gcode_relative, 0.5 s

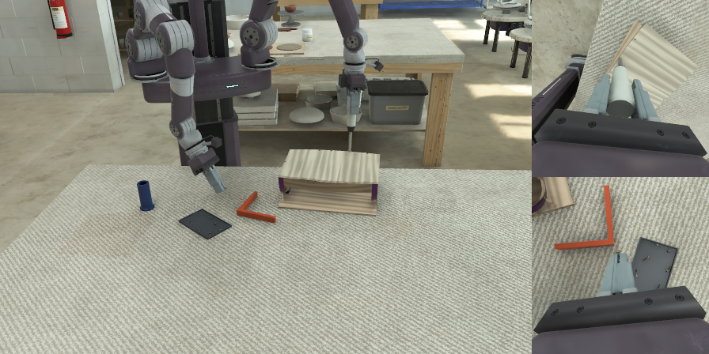R 368 -25 97, 36 39 -85, 83 -55 11, 2. L 282 444 272, 0 -1 -100, 100 -9 0, 34. Base. Camera 1728 -163 841, -87 18 -46, 23 97 -4

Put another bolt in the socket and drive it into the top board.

T1 G91 G1 X-35.4 Y49.6 Z14.1 A32.0 B-12.3 C15.5 S3.1
T2 G91 G1 X0.3 Y-0.4 Z-0.4 A0.0 B0.0 C0.0 S24.0
